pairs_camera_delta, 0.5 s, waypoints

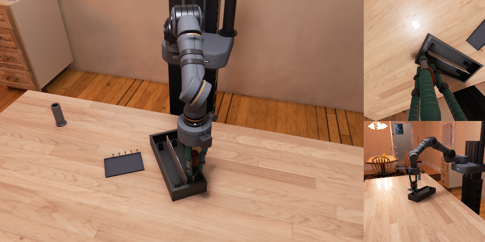R 38 151 989, 1 77 63, -100 0 1, 31. Base. Camera 886, -1 -77 -64

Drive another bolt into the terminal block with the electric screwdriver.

position x=+0 y=-5 z=-6 rotation rx=-0.1 ry=+0.0 rz=-0.1 grip=-31 | base forward=+0 left=+0 turn_left=+0.0
